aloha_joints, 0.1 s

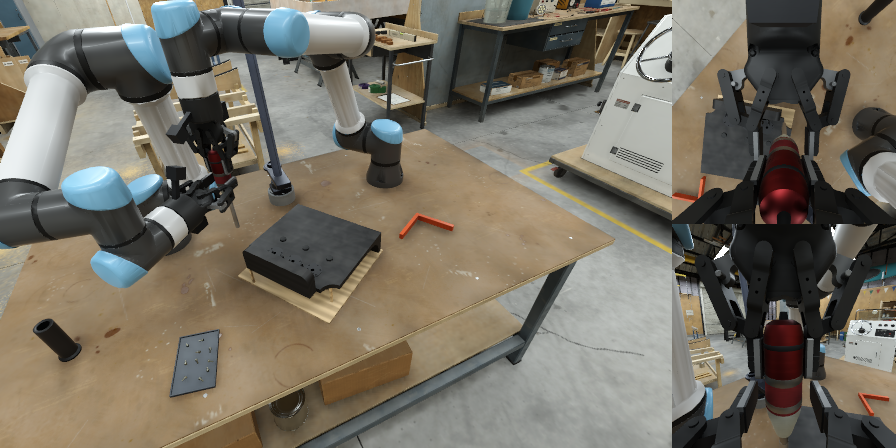R joints -12 13 98 21 56 0, 370 -211 338, -70 71 0, 71 70 0, 55. L joints 53 26 54 81 90 8, 358 -200 380, 1 -1 -100, -71 -70 0, 37. Camera 1076 -218 724, -72 29 -63, 41 91 -5
[0.930, 0.447, 0.940, 1.412, 1.578, 0.141, 0.44, -0.204, 0.229, 1.711, 0.365, 0.986, -0.003, 0.65]

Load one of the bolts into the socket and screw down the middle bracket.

[0.930, 0.447, 0.937, 1.409, 1.578, 0.141, 0.32, -0.238, 0.280, 1.650, 0.356, 1.020, -0.003, 0.65]
